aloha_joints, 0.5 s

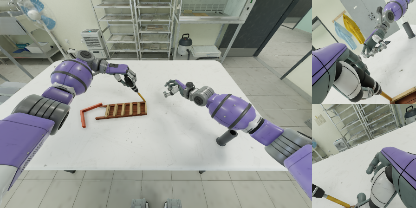R joints 68 40 -58 92 53 -21 74, 607 -43 906, 13 87 -48, 99 -15 0, 29, tips 16 17 107, 16 77 108, 6 44 74, -10 40 66. L joints 85 25 -33 45 103 -85 -80, 619 137 942, 4 -43 -90, -10 90 -43, 22, tips 15 -24 124, 23 -62 125, 5 -61 125, -10 -43 56. Torso joints 430. Base. Head 0 50. Camera 164 0 1308, 64 0 -77, 0 -100 0
[1.487, 0.439, -0.580, 0.787, 1.794, -1.477, -1.402, 0.23, 0.015, -0.024, 0.124, 0.023, -0.062, 0.125, 0.005, -0.061, 0.125, -0.010, -0.043, 0.056, 1.183, 0.704, -1.008, 1.598, 0.920, -0.358, 1.300, 0.30, 0.016, 0.017, 0.107, 0.016, 0.077, 0.108, 0.006, 0.044, 0.074, -0.010, 0.040, 0.066, 0.430, 0.000, 0.000, 0.000, 0.000, 0.873]

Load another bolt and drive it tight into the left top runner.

[1.487, 0.440, -0.580, 0.789, 1.795, -1.477, -1.400, 0.07, 0.017, -0.047, 0.118, 0.021, -0.052, 0.121, 0.006, -0.049, 0.120, -0.010, -0.043, 0.056, 1.183, 0.704, -1.007, 1.599, 0.920, -0.358, 1.300, 0.30, 0.016, 0.017, 0.107, 0.016, 0.077, 0.108, 0.006, 0.044, 0.074, -0.010, 0.040, 0.065, 0.430, 0.000, 0.000, 0.000, 0.000, 0.872]
